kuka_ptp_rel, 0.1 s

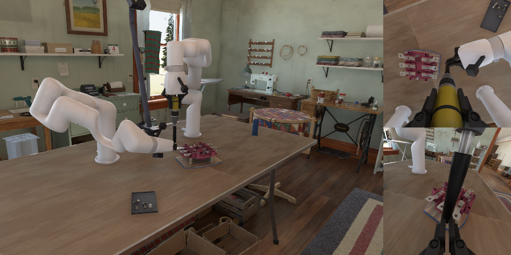R joints 88 -66 -103 151 5 39 -121, 383 -163 881, -11 94 -32, 97 17 17, 5. L joints 46 19 14 76 -5 86 43, 374 -142 1091, 1 1 -100, -28 -96 -1, 35. Camera 1310 -1024 1345, -66 70 -28, 72 69 3

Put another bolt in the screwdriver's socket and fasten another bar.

R: PTP_REL {A1 0.63, A2 0.69, A3 -0.03, A4 -0.57, A5 0.65, A6 0.89, A7 1.77}
R: GRIP(0.0)
L: PTP_REL {A1 -0.69, A2 0.08, A3 0.92, A4 0.01, A5 -0.56, A6 -0.11, A7 -7.35}
L: GRIP(20.2)
